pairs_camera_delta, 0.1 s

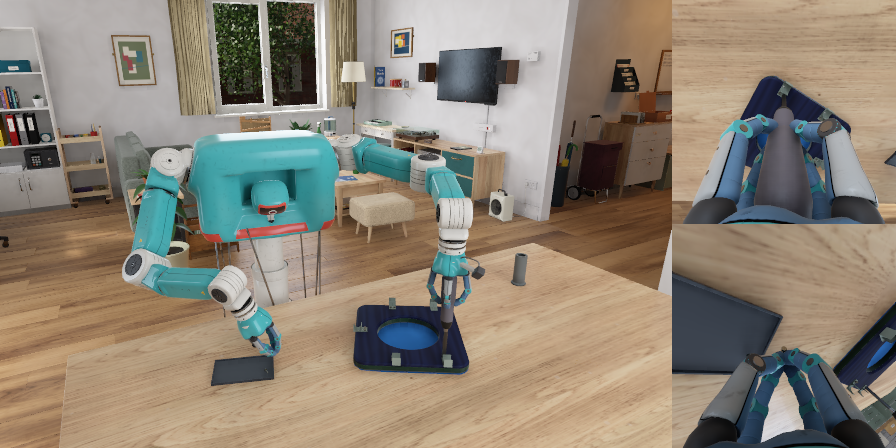R -156 312 1144, 43 80 41, 90 -32 -31, 0, tips 0 -4 123, 5 0 123, 0 6 123, -6 0 123. L 261 178 1075, 1 94 33, -30 32 -90, 22, tips 0 17 122, 18 0 122, 0 -18 122, -17 0 122. Base. Camera 703, -2 -95 -32

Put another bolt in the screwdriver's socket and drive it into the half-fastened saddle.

R: position x=+16 y=+1 z=+2 rotation rx=+10.8 ry=+17.9 rz=+5.8 thumb thumb_x=+0 thumb_y=+23 thumb_z=-17 index index_x=-30 index_y=+0 index_z=-27 middle middle_x=+0 middle_y=-32 middle_z=-27 ring ring_x=+31 ring_y=+0 ring_z=-27 | L: position x=+0 y=+5 z=+2 rotation rx=+0.1 ry=+0.0 rz=+0.1 grip=-15 thumb thumb_x=+0 thumb_y=-30 thumb_z=-23 index index_x=-42 index_y=-3 index_z=-40 middle middle_x=+1 middle_y=+43 middle_z=-43 ring ring_x=+41 ring_y=-3 ring_z=-39 | base forward=+0 left=+0 turn_left=+0.0
